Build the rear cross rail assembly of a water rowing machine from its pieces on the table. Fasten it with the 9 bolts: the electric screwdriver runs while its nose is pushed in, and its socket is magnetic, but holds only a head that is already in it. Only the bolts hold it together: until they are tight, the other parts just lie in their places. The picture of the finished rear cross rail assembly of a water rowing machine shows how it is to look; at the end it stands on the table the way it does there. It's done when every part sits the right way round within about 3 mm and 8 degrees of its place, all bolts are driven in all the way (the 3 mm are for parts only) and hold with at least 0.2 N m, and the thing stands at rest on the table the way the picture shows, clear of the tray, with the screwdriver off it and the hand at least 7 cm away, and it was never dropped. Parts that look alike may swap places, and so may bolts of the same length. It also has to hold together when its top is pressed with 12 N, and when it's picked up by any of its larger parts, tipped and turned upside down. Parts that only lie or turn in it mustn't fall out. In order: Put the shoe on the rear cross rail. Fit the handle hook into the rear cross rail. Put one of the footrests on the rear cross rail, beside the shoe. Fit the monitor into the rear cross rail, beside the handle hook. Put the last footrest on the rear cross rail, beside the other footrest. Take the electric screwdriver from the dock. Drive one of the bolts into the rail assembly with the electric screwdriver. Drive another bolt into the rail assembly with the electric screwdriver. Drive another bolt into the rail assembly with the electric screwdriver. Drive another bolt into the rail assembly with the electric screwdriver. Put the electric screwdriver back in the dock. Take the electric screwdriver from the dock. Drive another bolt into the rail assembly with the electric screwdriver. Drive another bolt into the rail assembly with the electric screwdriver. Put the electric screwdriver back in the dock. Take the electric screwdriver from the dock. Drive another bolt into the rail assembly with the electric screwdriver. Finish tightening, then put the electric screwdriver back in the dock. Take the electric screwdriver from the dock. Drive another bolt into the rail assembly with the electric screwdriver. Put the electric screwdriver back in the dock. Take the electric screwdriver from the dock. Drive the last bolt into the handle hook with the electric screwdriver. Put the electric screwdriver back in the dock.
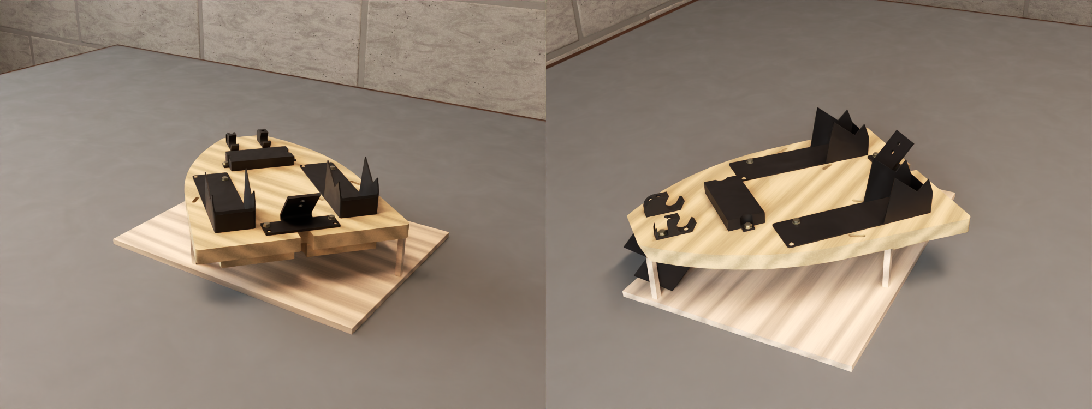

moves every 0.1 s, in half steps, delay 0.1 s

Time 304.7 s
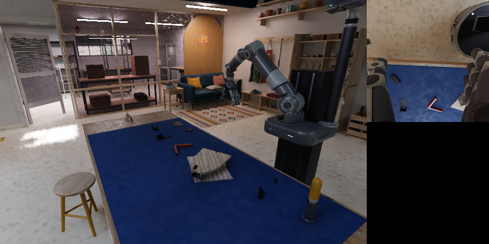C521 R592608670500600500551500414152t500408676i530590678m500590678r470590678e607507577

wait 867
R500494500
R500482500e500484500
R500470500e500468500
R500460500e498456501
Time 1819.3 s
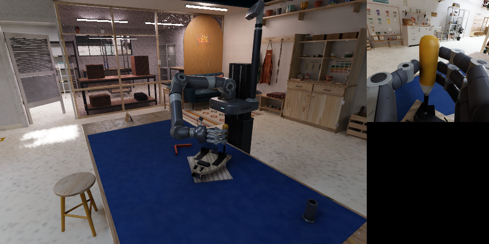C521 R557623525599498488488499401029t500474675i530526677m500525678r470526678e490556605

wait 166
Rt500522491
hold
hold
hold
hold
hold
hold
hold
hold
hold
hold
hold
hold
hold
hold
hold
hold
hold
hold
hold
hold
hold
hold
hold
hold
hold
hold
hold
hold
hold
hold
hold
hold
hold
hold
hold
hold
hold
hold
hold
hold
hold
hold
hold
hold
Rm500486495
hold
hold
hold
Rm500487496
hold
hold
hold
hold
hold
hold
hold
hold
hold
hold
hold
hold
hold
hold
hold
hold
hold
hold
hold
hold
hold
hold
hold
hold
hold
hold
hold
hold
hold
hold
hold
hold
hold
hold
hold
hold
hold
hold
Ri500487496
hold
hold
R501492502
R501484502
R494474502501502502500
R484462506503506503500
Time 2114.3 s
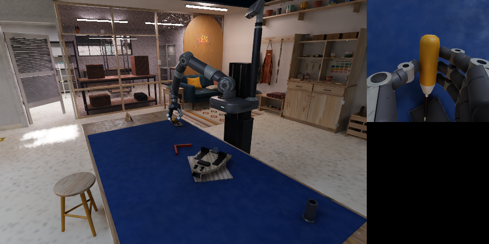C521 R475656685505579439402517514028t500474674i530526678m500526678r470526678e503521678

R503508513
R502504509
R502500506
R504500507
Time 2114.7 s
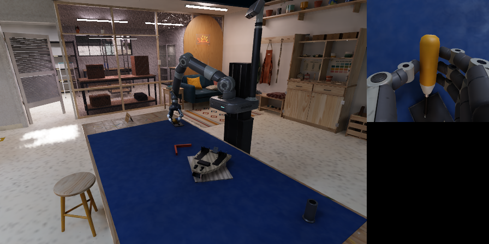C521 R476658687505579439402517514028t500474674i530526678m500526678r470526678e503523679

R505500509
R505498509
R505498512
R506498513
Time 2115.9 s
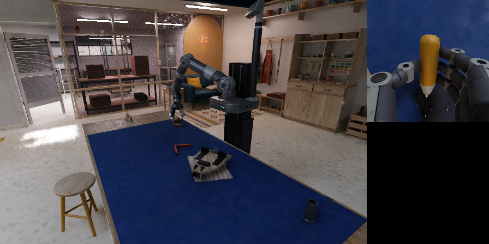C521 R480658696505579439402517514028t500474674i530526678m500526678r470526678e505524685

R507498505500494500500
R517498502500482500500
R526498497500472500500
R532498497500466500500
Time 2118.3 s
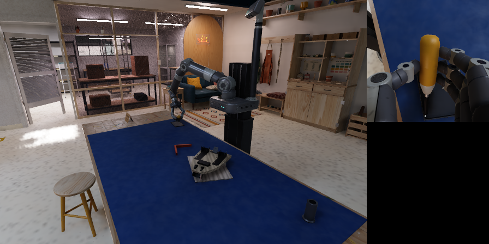C521 R482658712523579443403517485028t500474674i530526678m500526678r470526678e504534692

R494498508500504500500
R482498507500516500500
R473498504501526502500
R469500507501532502500
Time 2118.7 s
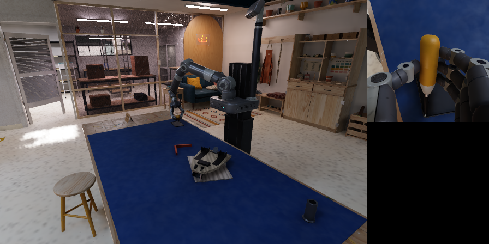C521 R480658713520579442402517490028t500474674i530526678m500526678r470526678e505535693

R475498508500528500500e498502501
R487496503500516500500
R496496498
R499492493
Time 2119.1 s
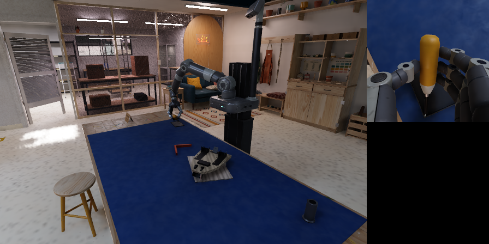C521 R474658714508579439402517509028t500474674i530526678m500526678r470526678e505535693

R498488488
R496488485
R497490484
hold
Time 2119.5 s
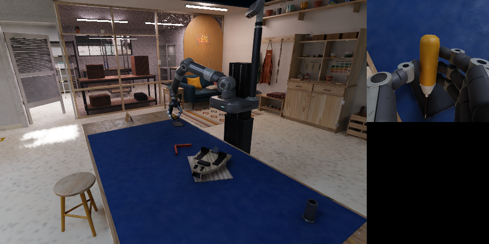C521 R474656711508579439402517509028t500474674i530526678m500526678r470526678e504532691

R499496498
hold
hold
hold
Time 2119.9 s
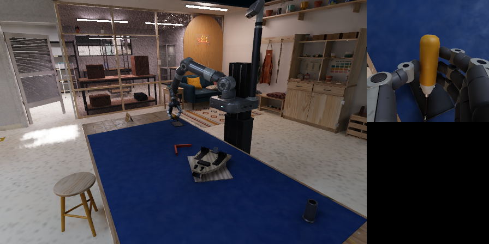C521 R473655710508579439402517509028t500474674i530526678m500526678r470526678e504532691

hold
hold
hold
hold
hold
hold
hold
hold
hold
Rr500486495
hold
hold
Rm500487496
Rr500487496
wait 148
R500498500500498497500
R497496500498496488500
R492496499496494483500
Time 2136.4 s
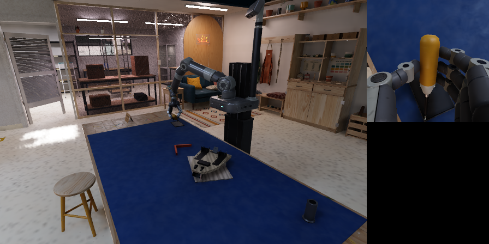C521 R474655711510579439402519508028t500474674i530526678m500526678r470526678e503534691

R490498498495492481500
R494500502496494485500
R499504508
R505508512499500498500
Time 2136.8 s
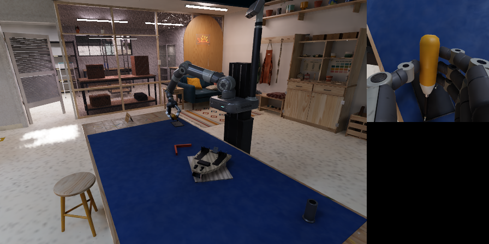C521 R472655711522575438405531503028t500474674i530526678m500526678r470526678e501541691

R505508512
R503508510
R501504507
R499500506
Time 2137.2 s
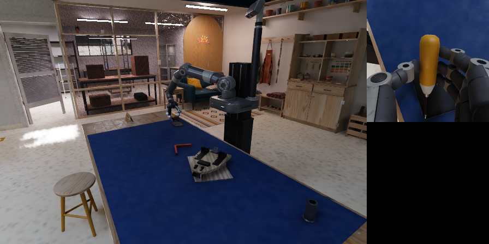C521 R473657713523574437405531503028t500474674i530526678m500526678r470526678e501544693

R501498504
hold
R501500502
R501498502502504506500
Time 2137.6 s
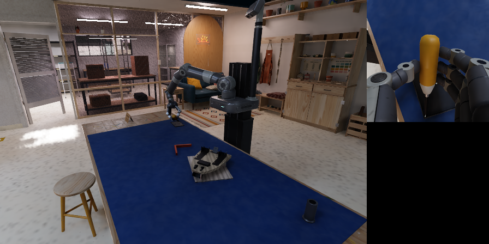C521 R473657714523574437405531503028t500474674i530526678m500526678r470526678e502544694

R503498500504512517500
R506496501507516528500
R507494502507518531500
R504494502507520531500
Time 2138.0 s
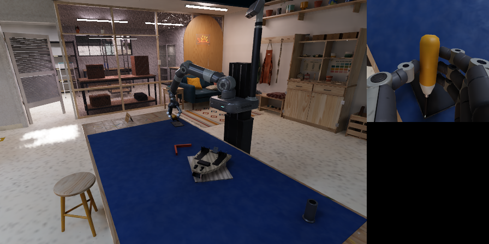C521 R473658714505579439402516512028t500474674i530526678m500526678r470526678e506533694

R506494501507520531500
R506492501506516523500
R504492502503508510500
R500494500
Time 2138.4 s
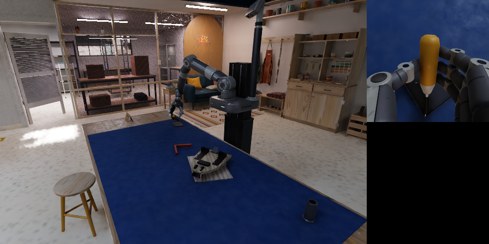C521 R474657714482580443403497525028t500474674i530526678m500526678r470526678e512525696

R499494498
R498492494500500500500
R498492488
R497492484
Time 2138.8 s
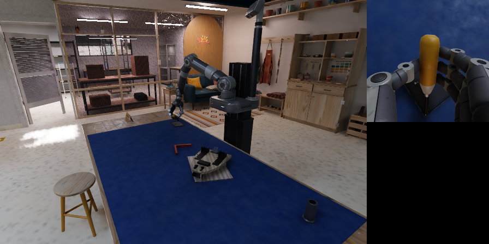C521 R473656714482580443403496526028t500474674i530526678m500526678r470526678e512524695

R496492483
R499492486
hold
R502498499
